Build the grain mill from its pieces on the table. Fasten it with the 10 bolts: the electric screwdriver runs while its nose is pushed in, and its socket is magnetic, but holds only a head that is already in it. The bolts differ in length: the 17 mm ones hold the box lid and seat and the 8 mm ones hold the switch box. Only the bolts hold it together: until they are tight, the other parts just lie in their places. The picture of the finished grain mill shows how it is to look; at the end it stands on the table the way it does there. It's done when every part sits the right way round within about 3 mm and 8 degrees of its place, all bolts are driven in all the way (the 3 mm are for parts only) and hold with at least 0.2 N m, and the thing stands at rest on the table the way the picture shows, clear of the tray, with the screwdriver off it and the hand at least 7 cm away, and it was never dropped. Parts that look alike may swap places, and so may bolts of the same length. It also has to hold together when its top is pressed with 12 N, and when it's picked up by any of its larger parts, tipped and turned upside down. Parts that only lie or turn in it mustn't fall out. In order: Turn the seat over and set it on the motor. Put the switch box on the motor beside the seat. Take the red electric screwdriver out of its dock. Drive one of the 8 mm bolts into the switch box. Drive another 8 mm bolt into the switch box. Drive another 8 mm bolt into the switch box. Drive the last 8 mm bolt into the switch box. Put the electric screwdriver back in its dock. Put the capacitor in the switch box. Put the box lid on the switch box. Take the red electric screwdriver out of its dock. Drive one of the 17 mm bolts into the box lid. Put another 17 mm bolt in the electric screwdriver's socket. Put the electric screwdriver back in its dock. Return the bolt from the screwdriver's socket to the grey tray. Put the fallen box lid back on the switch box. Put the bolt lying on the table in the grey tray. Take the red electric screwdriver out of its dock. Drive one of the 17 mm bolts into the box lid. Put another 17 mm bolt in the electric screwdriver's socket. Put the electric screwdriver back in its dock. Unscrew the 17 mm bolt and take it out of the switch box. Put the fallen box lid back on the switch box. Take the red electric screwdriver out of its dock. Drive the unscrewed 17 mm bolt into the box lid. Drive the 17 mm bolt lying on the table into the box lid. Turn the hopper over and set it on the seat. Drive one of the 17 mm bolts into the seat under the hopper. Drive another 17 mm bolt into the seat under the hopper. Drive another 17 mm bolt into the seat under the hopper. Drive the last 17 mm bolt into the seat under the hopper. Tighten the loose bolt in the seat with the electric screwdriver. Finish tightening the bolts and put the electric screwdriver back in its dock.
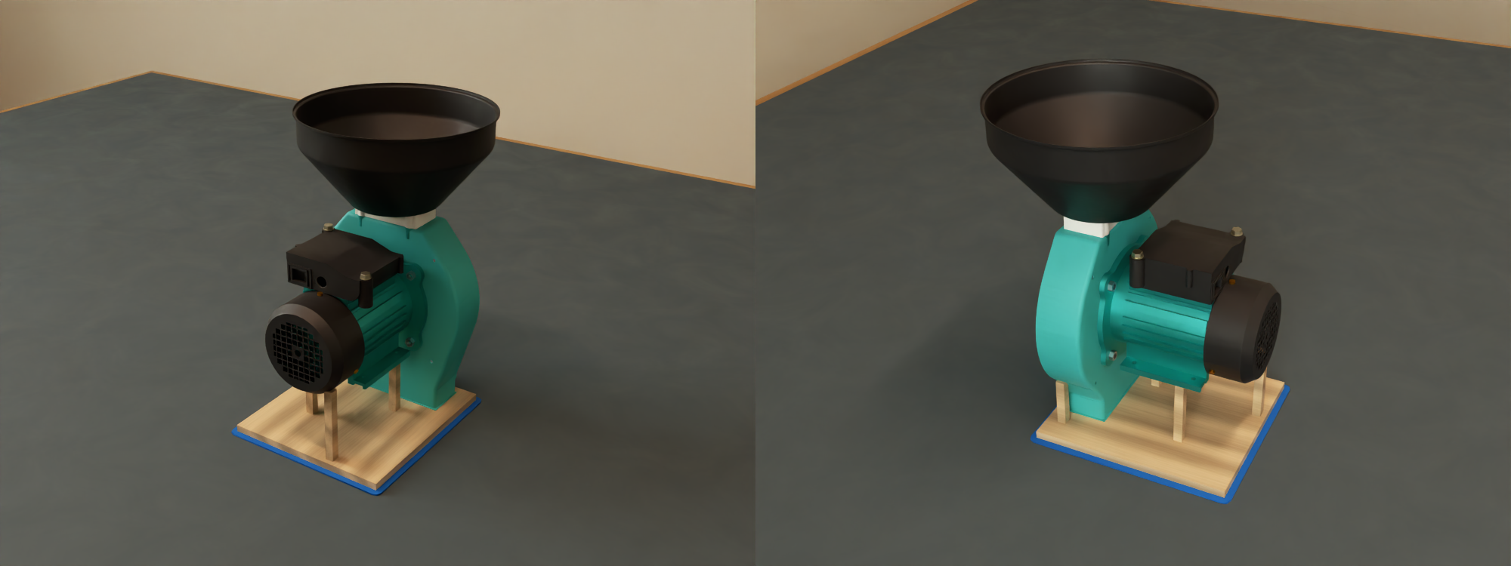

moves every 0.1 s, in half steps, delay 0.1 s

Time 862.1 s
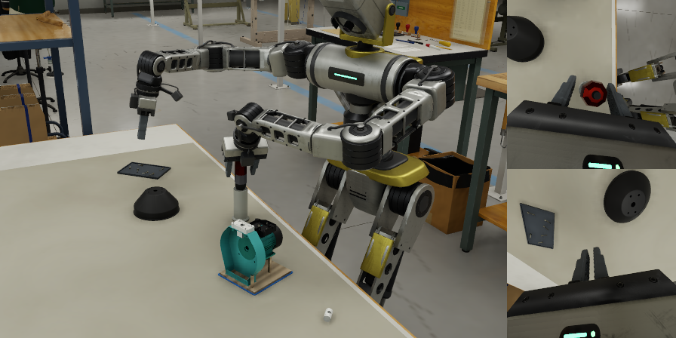C522 R419636640480598496521501402009e469590702 L492646602487586550597500524056e559602534

L507452471
L505460475
L504472483e507482487
Re500498502 L503484492
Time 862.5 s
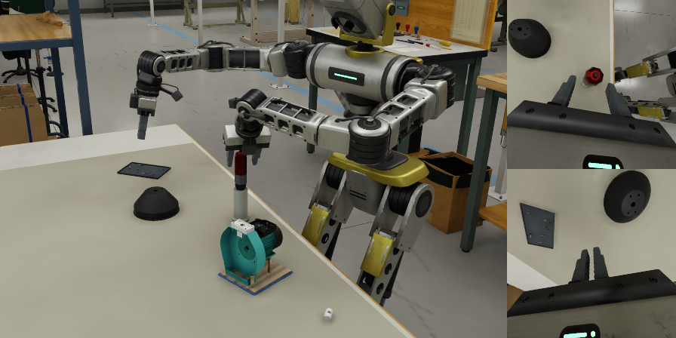C522 R419636640480598496521501402009e469591702 L494637596487586550597500524056e561597530

L500494496
hold
hold
hold
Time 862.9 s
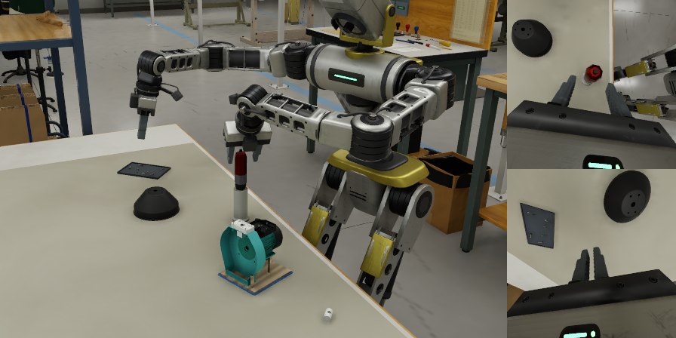C522 R419636640480598496521501402009e469590702 L494635595487586550597500524056e561596530

hold
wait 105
L502498498
L505492489502498502500
L509482477
